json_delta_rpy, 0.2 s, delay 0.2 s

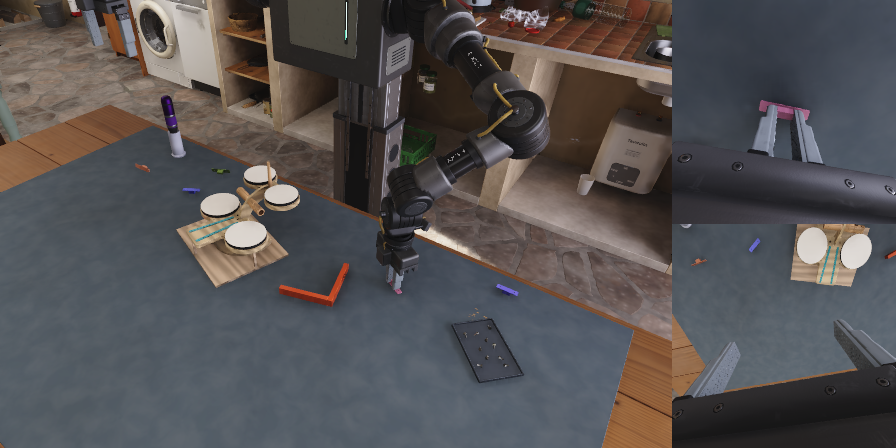R 566 -225 503, 0 0 -100, 0 100 0, 110. L 384 398 18, 0 0 -100, 50 87 0, 17. Camera 1115 749 823, -64 -46 -62, -58 81 0

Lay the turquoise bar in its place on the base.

{"left": {"position": {"x": 0.9, "y": -1.2, "z": 13.8}, "rotation": {"roll": 0.0, "pitch": 0.0, "yaw": -0.7}, "grip": 0.10}}
